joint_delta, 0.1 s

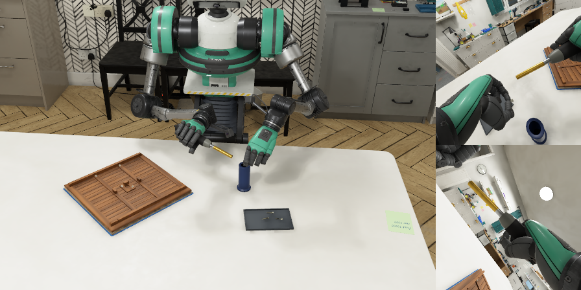R joints 29 15 -52 108 -61 -73 49, 564 -69 176, 73 -45 -51, 63 16 76, 0, tips 37 65 102, 20 37 69, 5 35 70, -9 29 68, -21 28 68. L joints 37 32 -21 105 49 -73 16, 563 136 139, 0 -29 -96, -95 31 -9, 0, tips 17 -39 106, 19 -51 108, 7 -44 64, -10 -42 57, -21 -41 52. Torso joints 233. Base. Camera 1855 156 1027, -84 -7 -53, -9 100 0

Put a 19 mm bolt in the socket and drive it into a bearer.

R457533503508508559598500t497506497i502507484m500509483r499512479l498512477 L500500500500500500500501t501496498i501504497m500500500r500500500l500499499
